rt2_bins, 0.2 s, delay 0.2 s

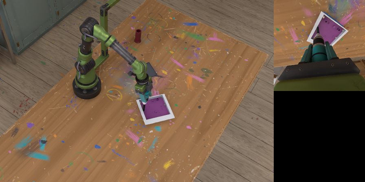R 377 50 169, 26 2 -97, -4 100 1, 41. Camera 841 -889 1657, -29 51 -81, 83 56 6

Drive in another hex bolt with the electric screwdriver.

0 128 128 128 128 128 128 170
